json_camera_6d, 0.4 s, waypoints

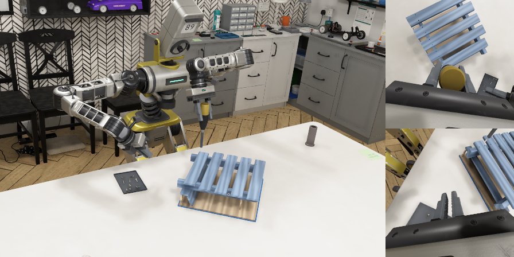R -180 104 1701, 52 53 67, 82 -10 -56, 9. L 49 -46 1698, 18 98 8, -82 19 -55, 36. Base. Camera 944, 7 -90 -42
{"right": {"position": [-0.180, 0.104, 1.701], "rotation": [0.228, -0.844, 0.485, 0.823, -0.100, -0.560], "gripper": 0.009}, "left": {"position": [0.049, -0.046, 1.698], "rotation": [0.550, -0.031, -0.834, -0.816, 0.193, -0.545], "gripper": 0.036}, "base": [0.000, 0.000, 0.000]}

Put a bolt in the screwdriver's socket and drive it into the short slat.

{"right": {"position": [-0.222, 0.135, 1.681], "rotation": [-0.019, -0.553, 0.833, 0.988, -0.136, -0.068], "gripper": 0.010}, "left": {"position": [0.048, -0.038, 1.703], "rotation": [0.552, -0.032, -0.833, -0.814, 0.193, -0.547], "gripper": 0.026}, "base": [0.000, 0.000, 0.000]}
